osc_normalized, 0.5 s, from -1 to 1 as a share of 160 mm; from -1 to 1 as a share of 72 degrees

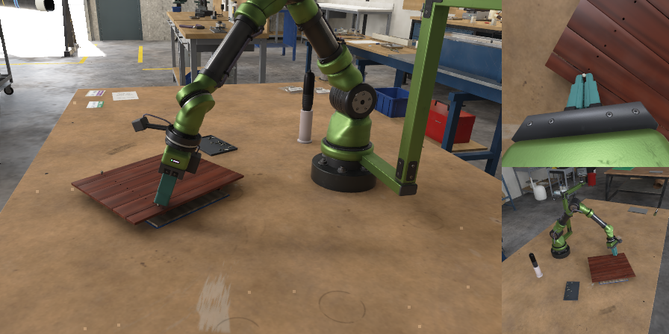R 466 124 55, 33 -7 -94, -19 -98 1, 6. Camera 472 911 459, -22 -89 -40, -97 23 2

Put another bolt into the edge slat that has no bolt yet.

[-0.003, 0.013, -0.008, 0.000, 0.000, 0.000, 1.00]
